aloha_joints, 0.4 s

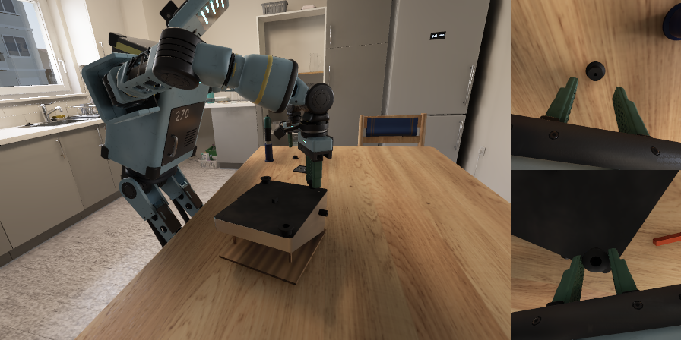R joints 126 32 -125 68 -68 69 3, 615 -294 158, 0 1 -100, -42 91 1, 33. L joints 109 62 -108 98 85 -69 -78, 481 381 72, 1 0 -100, -90 43 -1, 46. Torso joints 440. Base. Camera 652 -931 419, -27 90 -34, 96 27 -7
[1.896, 1.078, -1.883, 1.709, 1.480, -1.200, -1.361, 0.42, 2.194, 0.561, -2.184, 1.180, -1.179, 1.205, 0.049, 0.30, 0.440, 0.000, 0.000, 0.000]

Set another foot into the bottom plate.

[1.894, 1.077, -1.884, 1.708, 1.480, -1.199, -1.361, 0.42, 2.190, 0.557, -2.183, 1.173, -1.181, 1.208, 0.051, 0.26, 0.440, 0.000, 0.000, 0.000]
